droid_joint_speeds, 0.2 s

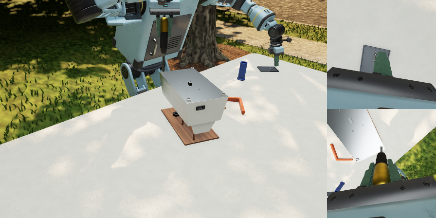R joints 121 60 -72 137 114 -104 116, 306 -241 355, -1 0 -100, -58 -81 0, 31. L joints 51 83 -57 86 73 -55 57, 400 632 42, 16 16 -97, 74 -67 1, 0. Torso joints 456. Base. Camera 1072 -946 620, -63 59 -51, 67 74 1

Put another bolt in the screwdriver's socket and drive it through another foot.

[-1.22, -0.34, 1.41, 0.01, -0.12, -0.71, 0.32, 1.00, 0.00, 0.02, 0.00, 0.02, 0.00, 0.01, 0.01, 1.00, -0.001, 0.000, 0.000, 0.00]
